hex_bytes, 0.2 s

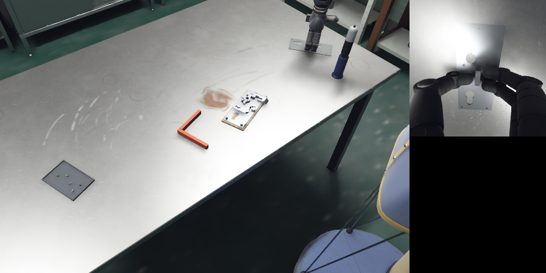R 489 990 1405, 0 100 0, -29 0 -96, 17, tips 0 -20 159, 15 19 160, -15 19 160. Base. Camera 997, 0 76 65, 100 0 0

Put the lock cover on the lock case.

8087FA823800800800E4A800800800800800800800800800800800800
